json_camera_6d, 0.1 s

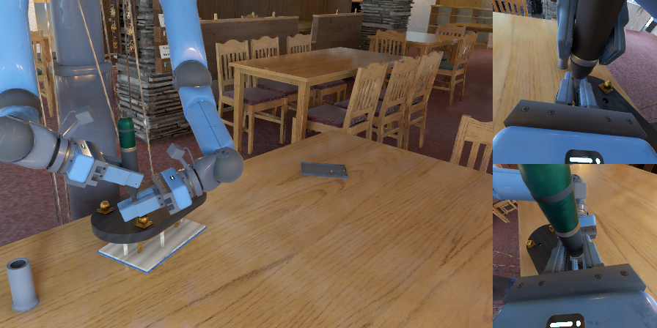R -221 21 865, 76 28 58, 46 39 -80, 32. L -239 92 891, -88 40 -24, -40 -40 82, 14. Base. Camera 573, 3 -92 -38
{"right": {"position": [-0.221, 0.021, 0.865], "rotation": [0.453, -0.875, -0.171, 0.459, 0.394, -0.797], "gripper": 0.032}, "left": {"position": [-0.239, 0.092, 0.891], "rotation": [-0.236, -0.826, -0.512, -0.405, -0.395, 0.825], "gripper": 0.014}, "base": [0.000, 0.000, 0.000]}

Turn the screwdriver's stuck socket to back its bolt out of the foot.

{"right": {"position": [-0.221, 0.021, 0.865], "rotation": [0.449, -0.878, -0.163, 0.460, 0.384, -0.801], "gripper": 0.000}, "left": {"position": [-0.242, 0.093, 0.892], "rotation": [-0.235, -0.830, -0.506, -0.404, -0.391, 0.827], "gripper": 0.000}, "base": [0.000, 0.000, 0.000]}
